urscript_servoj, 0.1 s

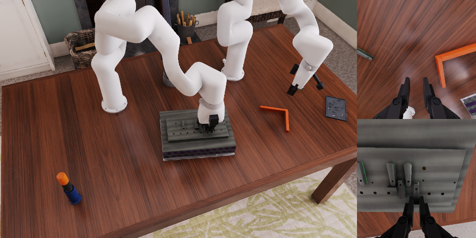R joints 48 15 -8 116 2 49 -127, 445 6 884, 1 0 -100, 24 97 0, 11. L joints -7 -8 -24 147 2 49 7, 354 488 860, -9 -15 -99, 64 -77 6, 26. Camera 1114 -388 1861, -60 23 -77, 35 94 1
servoj([0.8443, 0.2588, -0.1315, 2.0333, 0.0362, 0.8483, -2.2106]) # right
rq_move(223) # right
servoj([-0.1281, -0.1415, -0.4139, 2.5666, 0.0373, 0.8534, 0.1262]) # left
rq_move(182) # left

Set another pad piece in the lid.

rq_move(254) # right
servoj([-0.1911, -0.1347, -0.4317, 2.6329, -0.0605, 0.6675, 0.2481]) # left
